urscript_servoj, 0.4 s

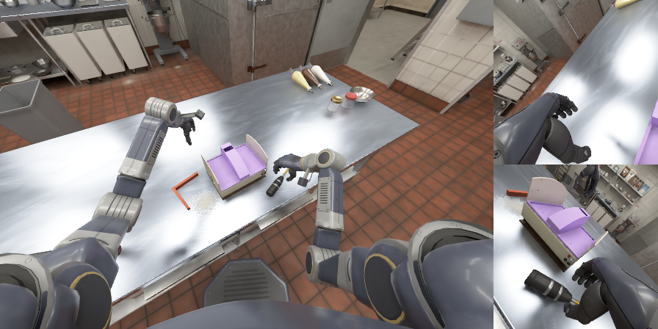R joints 14 14 0 95 35 -85 -55, 487 -192 67, 6 6 -100, 71 70 8, 44, tips 15 17 124, 21 76 125, 4 76 125, -13 77 121, -28 79 109. L joints 24 53 -43 72 24 -77 19, 653 198 171, 0 0 -100, -100 0 0, 69, tips 15 -4 124, 21 -89 125, 4 -89 125, -12 -90 121, -28 -91 109. Torso joints 583. Base. Camera 108 -5 675, 59 -4 -80, -7 -100 0
servoj([0.2515, 0.2506, 0.0036, 1.6525, 0.6116, -1.4866, -0.9567]) # right
rq_move(139) # right
set_thumb([0.015, 0.017, 0.124]) # right
set_index([0.021, 0.076, 0.125]) # right
set_middle([0.004, 0.076, 0.125]) # right
set_ring([-0.013, 0.077, 0.121]) # right
set_little([-0.028, 0.079, 0.109]) # right
servoj([0.4241, 0.9290, -0.7489, 1.2614, 0.4125, -1.3447, 0.3320]) # left
rq_move(71) # left
set_thumb([0.015, -0.004, 0.124]) # left
set_index([0.021, -0.089, 0.125]) # left
set_middle([0.004, -0.089, 0.125]) # left
set_ring([-0.012, -0.090, 0.121]) # left
set_little([-0.028, -0.091, 0.109]) # left
set_torso([0.583])
set_base([0.000, 0.000, 0.0000])

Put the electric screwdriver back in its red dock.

servoj([0.2351, 0.1446, 0.0025, 1.7781, 0.6469, -1.4621, -0.9331]) # right
rq_move(117) # right
set_thumb([0.015, 0.013, 0.124]) # right
set_index([0.021, 0.080, 0.125]) # right
set_middle([0.004, 0.080, 0.125]) # right
set_ring([-0.013, 0.081, 0.121]) # right
set_little([-0.027, 0.082, 0.109]) # right
servoj([0.4235, 0.9295, -0.7489, 1.2597, 0.4125, -1.3436, 0.3320]) # left
rq_move(70) # left
set_middle([0.004, -0.090, 0.125]) # left
set_ring([-0.012, -0.090, 0.122]) # left
set_little([-0.028, -0.090, 0.109]) # left
set_base([0.000, 0.000, -0.0002])
